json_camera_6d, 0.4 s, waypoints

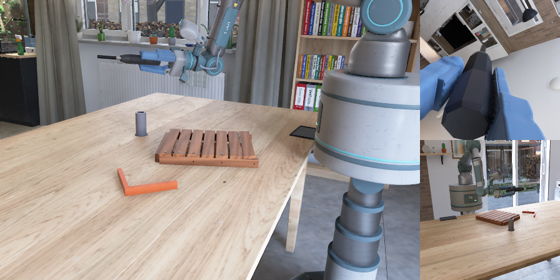R -213 -270 1132, -87 2 -49, 39 -59 -71, 29. Base. Camera 405, 3 -95 -32
{"arm": {"position": [-0.213, -0.270, 1.132], "rotation": [0.304, 0.810, -0.501, 0.385, -0.586, -0.713], "gripper": 0.029}, "base": [0.000, 0.000, 0.000]}

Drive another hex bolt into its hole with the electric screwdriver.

{"arm": {"position": [-0.131, -0.250, 1.110], "rotation": [0.510, 0.831, -0.224, 0.179, -0.357, -0.917], "gripper": 0.000}, "base": [0.000, 0.000, 0.000]}
